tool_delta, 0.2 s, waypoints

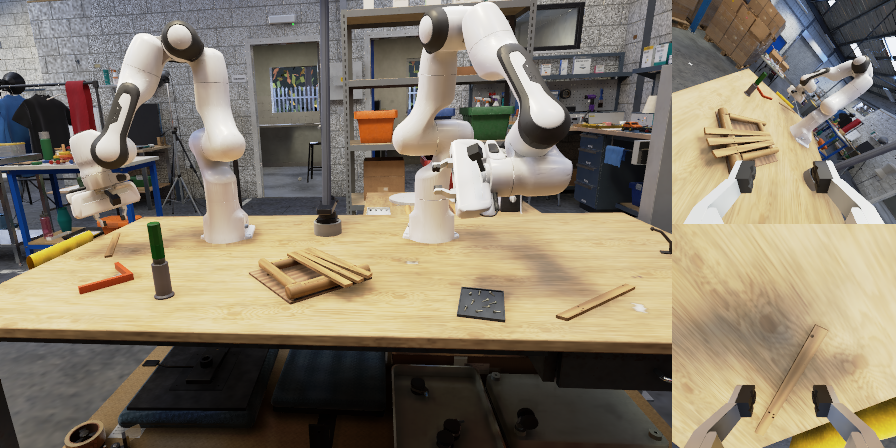R -740 325 1338, 19 98 -1, -69 12 -71, 50. L 232 165 975, -99 0 11, 8 -71 70, 50. Camera 436, -1 26 96, 100 4 0

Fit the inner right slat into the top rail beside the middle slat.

R448497516493493520500 L500500500
